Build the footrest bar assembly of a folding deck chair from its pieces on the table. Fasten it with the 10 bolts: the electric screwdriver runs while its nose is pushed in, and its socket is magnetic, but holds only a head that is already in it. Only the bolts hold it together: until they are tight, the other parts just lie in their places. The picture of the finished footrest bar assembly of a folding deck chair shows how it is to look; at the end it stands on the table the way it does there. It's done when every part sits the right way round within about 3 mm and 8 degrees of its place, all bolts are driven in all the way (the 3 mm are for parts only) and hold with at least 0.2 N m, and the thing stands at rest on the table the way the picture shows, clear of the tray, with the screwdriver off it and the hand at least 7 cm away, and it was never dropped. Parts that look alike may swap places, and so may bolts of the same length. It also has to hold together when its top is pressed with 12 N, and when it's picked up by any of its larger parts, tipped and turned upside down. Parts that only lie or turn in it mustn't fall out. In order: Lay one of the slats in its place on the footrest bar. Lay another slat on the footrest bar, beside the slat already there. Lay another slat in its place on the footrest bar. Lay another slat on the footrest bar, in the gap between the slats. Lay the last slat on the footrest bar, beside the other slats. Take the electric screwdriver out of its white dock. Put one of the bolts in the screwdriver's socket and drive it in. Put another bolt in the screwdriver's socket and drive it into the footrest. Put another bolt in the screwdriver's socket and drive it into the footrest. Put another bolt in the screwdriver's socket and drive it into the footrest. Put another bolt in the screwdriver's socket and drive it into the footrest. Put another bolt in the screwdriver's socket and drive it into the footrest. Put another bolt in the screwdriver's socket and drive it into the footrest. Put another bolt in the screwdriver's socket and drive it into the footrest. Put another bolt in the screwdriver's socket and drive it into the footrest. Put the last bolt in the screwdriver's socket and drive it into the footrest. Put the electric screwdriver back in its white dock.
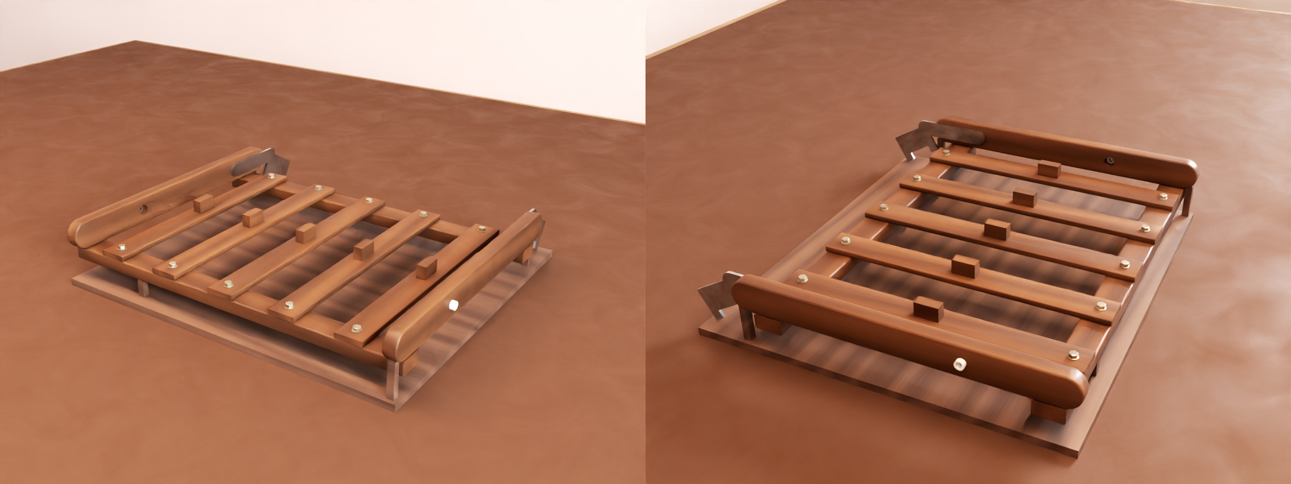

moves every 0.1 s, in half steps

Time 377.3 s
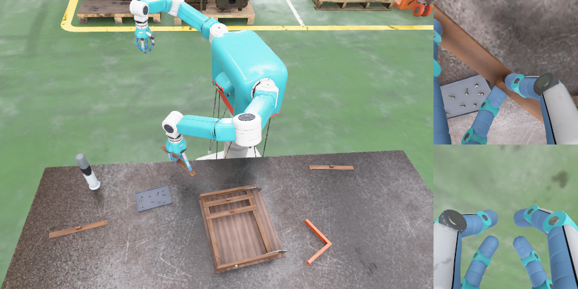C549 R411711596500600500400500504026t500480623i520500623m500520623r480500623e448676656 L464746439501600500572500569002t500508622i576500622m500493622r417500619e534673415

R503498508 L492498503 B562478493
R503498508500502500500 L495496503 B563478493
L498496504 B563478494
B561478495
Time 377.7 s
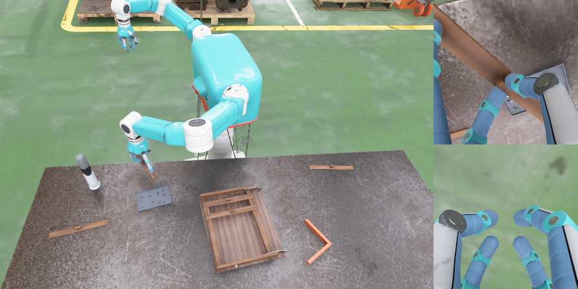C549 R388711598500600500401500513026t500480623i520500623m500520623r480500623e431676655 L426746437501600499578500562002t500508622i576500622m500493622r417500619e493673407

R500496497 L504496499 B555478497
R502494496 L509494499 B549478500
R501494494500498500500 L512494496501498502500 B542477504
R496496491500496500500 L513496494 B533477507
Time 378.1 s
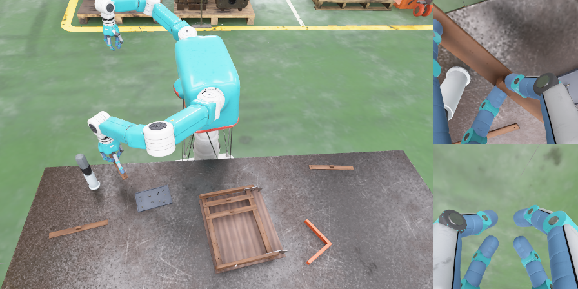C549 R370711599500600500402500519026t500480623i520500623m500520623r480500623e416676654 L400746436501600500582500558002t500508622i576500622m500493622r417500619e463673402

R496498488 L513498491500496500500 B522477511
R499496488501496502500 L518496490 B511476517
R497494485501496502500 L522496487500496500500e515492494 B502476523
R495496479498496501500 L523496484500494500500 B498476527
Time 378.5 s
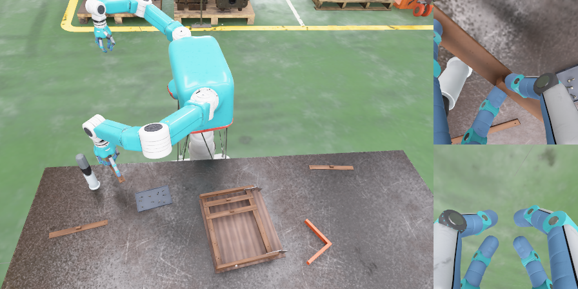C549 R362711592500600501401500513026t500480623i520500623m500520623r480500623e405677649 L401746430501600499578499562002t500508622i576500622m500493622r417500619e460672399

R497498482500496500500 L514496488 B498478520
R500498497 L502498499 B500479523
R500498493500498500500 L508498494 B502479535
R495496472498496501500 L525498480500496500500 B502480546
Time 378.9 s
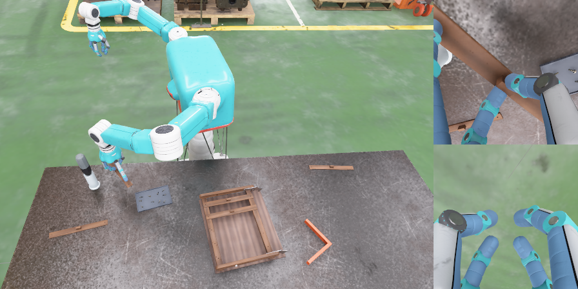C549 R357711581500600500400500505026t500480623i520500623m500520623r480500623e396677642 L408746423501600499573500568002t500508622i576500622m500493622r417500619e469671397

R490496458500492500500 L534498471500492500500 B503481555
R493498459500492500500 L535498473500492500500 B504483559
R494498463500494500500 L528498478500492500500 B506485569
R499496460500494500500 L534498479500492500500 B507487576
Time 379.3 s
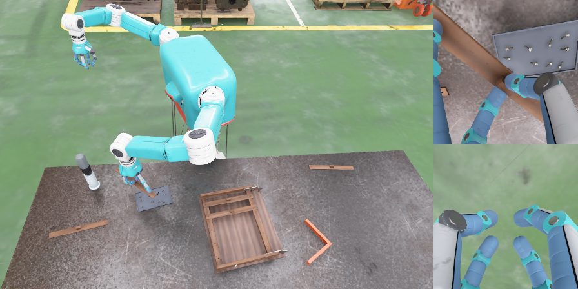C549 R348710551500600500401500484026t500480623i520500623m500520623r480500623e375678619 L431746408501600500557500582002t500508622i576500622m500493622r417500619e495672394

R500496461501492502500 L534496479500494500500 B507489582
R504498463501494502500 L533496481500494500500 B508492586
R508496470500496500500 L530496487 B509495586
R508498477e500494483 L521498488500498500500 B510498589
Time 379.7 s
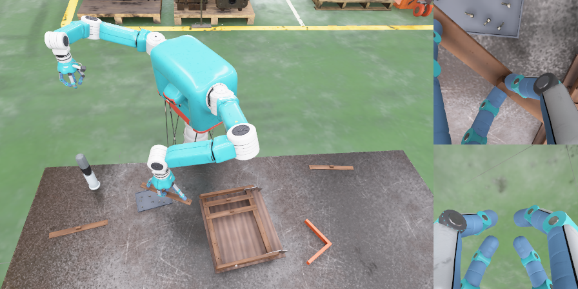C549 R346711512500600501409500458026t500480623i520500623m500520623r480500623e354678585 L465746396501600500533500594002t500508622i576500622m500493622r417500619e529672401

R512498482500498500500 L519498489500498500500 B511501589
R512496489 L516496491 B512504587
R508496494 L507496493 B512508583
R507496500498502501500 L500496490500502500500 B513511578
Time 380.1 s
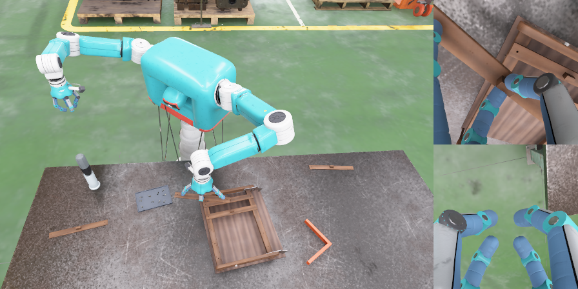C549 R355711472500600501425500434026t500480623i520500623m500520623r480500623e341677545 L501746394501600500505500600002t500508622i576500622m500493622r417500619e561672418

R507496510498504501500 L493496490500504500500 B513514569
R499498520500506500500 L484498487500506500500 B513517558
R491498526500508500500 L472498485499508498500 B512520549
R491498526500508500500 L474496484499508498500 B510522545
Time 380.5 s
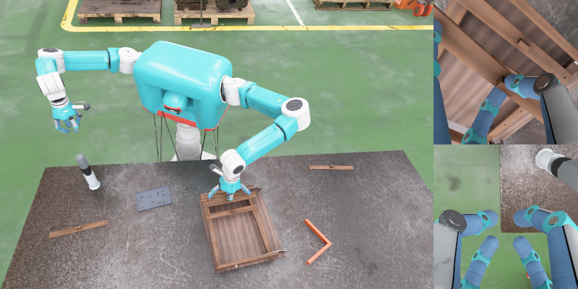C549 R366711444499600500438499421026t500480623i520500623m500520623r480500623e335677509 L525746395501600500486500599002t500508622i576500622m500493622r417500619e579673436

R495498521500506500500 L482498485500506500500 B509524540
R497496517500504500500 L489498488500504500500 B508527534
R496496515500504500500 L488496486500506500500 B507529528
R493498517500506500500 L485496486500506500500 B505530521
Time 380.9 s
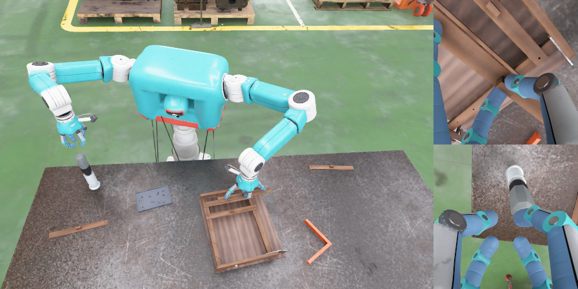C549 R377711427499600500449499414026t500480623i520500623m500520623r480500623e335677485 L541746398501600501475499597002t500508622i576500622m500493622r417500619e587673447

R489496520499508498500 L481496487498506501500 B503532514
R486496522499506498500 L478496486498506501500e480494482 B502534507
R488496521500506500500 L482494488500506500500 B500535503
R489498520500506500500 L484496487500506500500t500488493 B499536494
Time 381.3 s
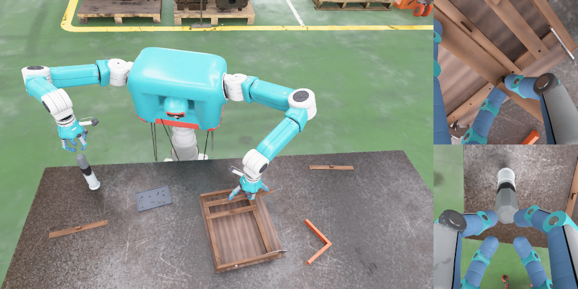C549 R378711424499600500449499414026t500480623i520500623m500520623r480500623e334676478 L542746396501600501474499597002t500508622i576500622m500493622r417500619e587672449

R486496522500504500500 L480496489
R490496514500502500500 L488496494500502500500
R497496507500502500500
R504496499500500500500 L506498505
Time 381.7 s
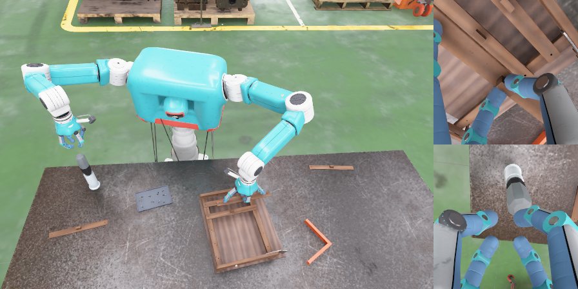C549 R376710428500600500446499416026t500480623i520500623m500520623r480500623e332676482 L538745393501600501477500597002t500508622i576500622m500493622r417500619e584673445

R508496494500498500500 L509498506
L506498505500498500500
R502498499
L502496503
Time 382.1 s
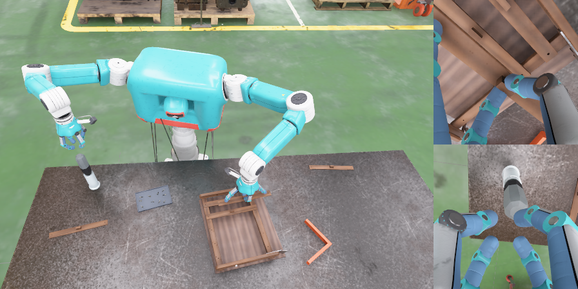C549 R376711427500600500447500415026t500480623i520500623m500520623r480500623e333676481 L539746394501600501476499597002t500508622i576500622m500493622r417500619e585673446

hold
hold
B500500500
hold
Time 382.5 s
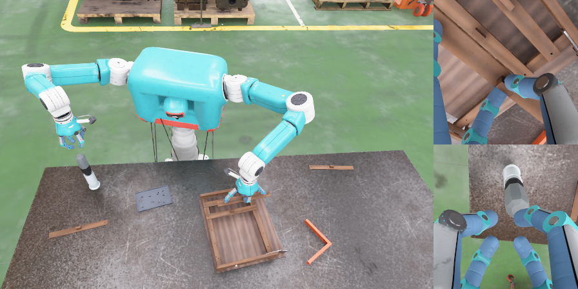C549 R375710427499600499445499416026t500480623i520500623m500520623r480500623e332676481 L537746392501600501478500597002t500508622i576500622m500493622r417500619e585673444

R499498498
R507496500500498500500 L509496509500498500500
R507494503
R498498501500500500500 L499498498500500500500
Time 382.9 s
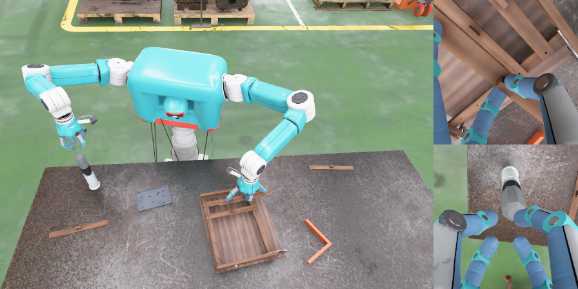C549 R377710426500600500447500415026t500480623i520500623m500520623r480500623e333676480 L540746394501600501475499597002t500508622i576500622m500493622r417500619e586673446

R497500502500502500500 L495500496500502500500
L497498500
R499496506
L498496501
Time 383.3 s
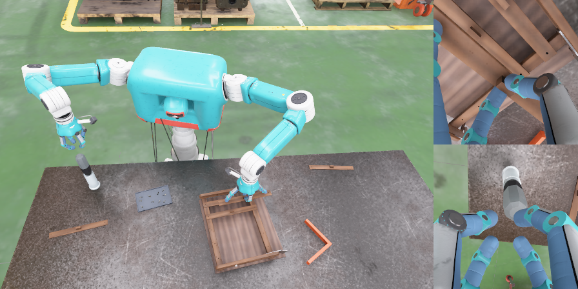C549 R377711427500600500447500415026t500480623i520500623m500520623r480500623e332676481 L540746394501600501476499597002t500508622i576500622m500493622r417500619e585673446

R498498501
hold
hold
hold
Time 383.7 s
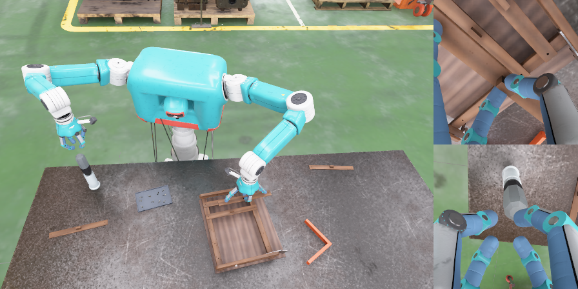C549 R376711427500600500447500415026t500480623i520500623m500520623r480500623e332676481 L539746394501600501476499597002t500508622i576500622m500493622r417500619e585673446

hold
hold
hold
hold
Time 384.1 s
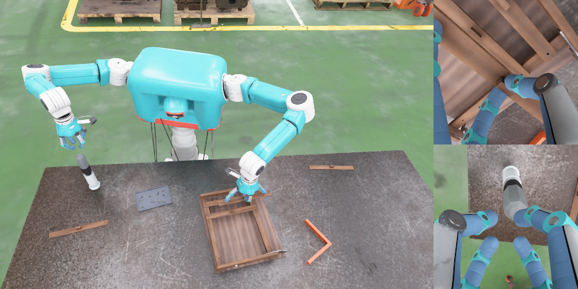C549 R376711426500600500447500415026t500480623i520500623m500520623r480500623e332676481 L539746394501600501476499597002t500508622i576500622m500493622r417500619e585673446

hold
hold
hold
hold
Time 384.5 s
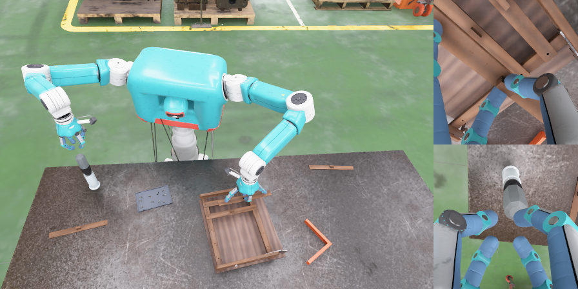C549 R376711426500600500447500415026t500480623i520500623m500520623r480500623e332676481 L539746394501600501476499597002t500508622i576500622m500493622r417500619e585673446

hold
hold
hold
hold
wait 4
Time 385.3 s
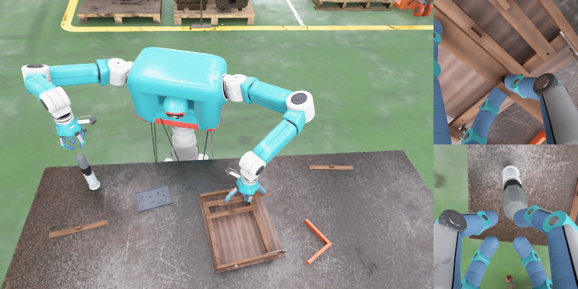C549 R376711426500600500447500415026t500480623i520500623m500520623r480500623e332676481 L539746394501600501476499597002t500508622i576500622m500493622r417500619e585673446

hold
hold
hold
hold
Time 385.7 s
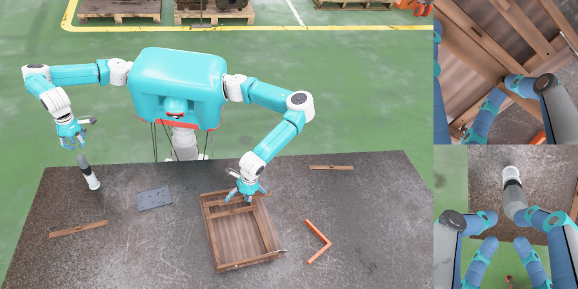C549 R376711426500600500447500415026t500480623i520500623m500520623r480500623e332676481 L539746394501600501476499597002t500508622i576500622m500493622r417500619e585673446

hold
hold
hold
hold
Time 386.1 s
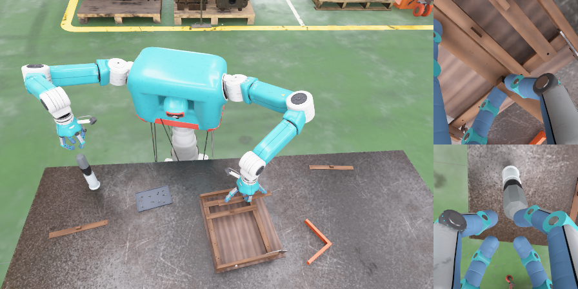C549 R376711426500600500447500415026t500480623i520500623m500520623r480500623e332676481 L539746394501600501476499597002t500508622i576500622m500493622r417500619e585673446

hold
hold
hold
hold
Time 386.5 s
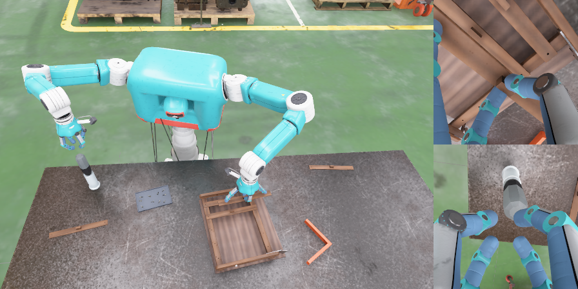C549 R376711426500600500447500415026t500480623i520500623m500520623r480500623e332676481 L539746394501600501476499597002t500508622i576500622m500493622r417500619e585673446

hold
hold
hold
hold
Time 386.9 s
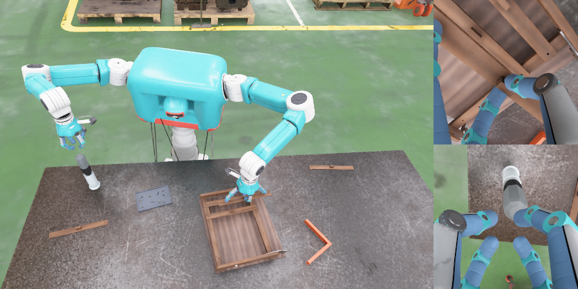C549 R376711426500600500447500415026t500480623i520500623m500520623r480500623e332676481 L539746394501600501476499597002t500508622i576500622m500493622r417500619e585673446

hold
hold
hold
hold
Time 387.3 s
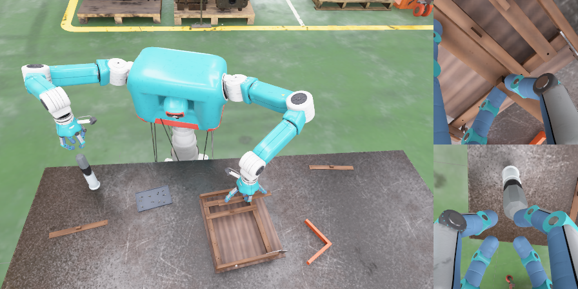C549 R376711426500600500447500415026t500480623i520500623m500520623r480500623e332676481 L539746394501600501476499597002t500508622i576500622m500493622r417500619e585673446

hold
L498492494
L497488485
L494486470
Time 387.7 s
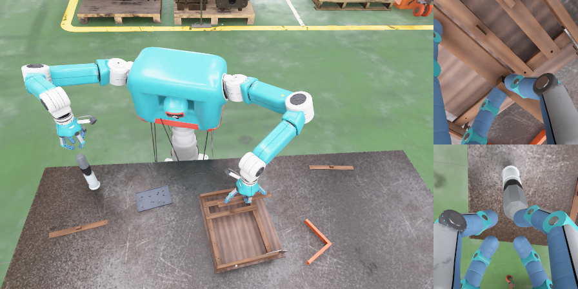C549 R376711426500600500447500415026t500480623i520500623m500520623r480500623e332676481 L539745392501600501476499597002t500508622i576500622m500493622r417500619e584673445

L491486452
L490494436
L489504422
L488520420498502501500
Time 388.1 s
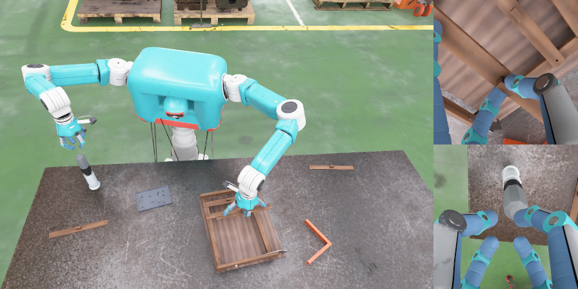C549 R376711426500600500447500415026t500480623i520500623m500520623r480500623e332676481 L537745376501600501476499597002t500508622i576500622m500493622r417500619e576676437

R501496502 L487536426
L489548439498500501500
L491552452
L495550469
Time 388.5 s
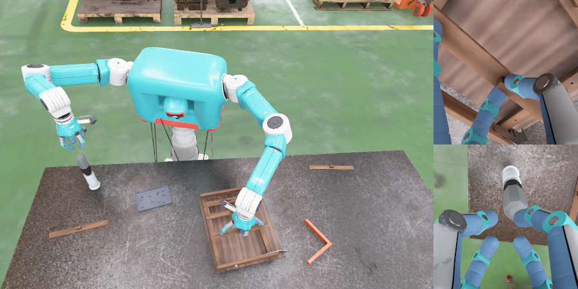C549 R376711426500600500447500415026t500480623i520500623m500520623r480500623e332676481 L535756364500600501476499597002t500508622i576500622m500493622r417500619e564685428

L499542481
L499532491
L499522498500500500500
L500514500
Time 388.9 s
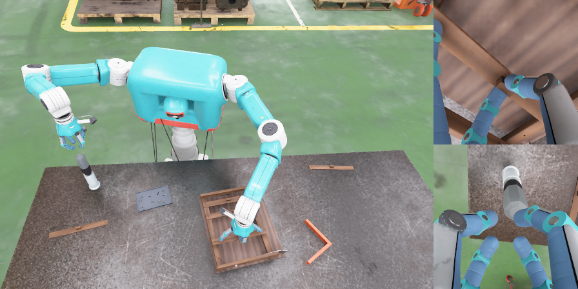C549 R376711426500600500447500415026t500480623i520500623m500520623r480500623e332676481 L534764362500600501476499597002t500508622i576500622m500493622r417500619e560691426

L502508499
Lt500489493
hold
L500496503
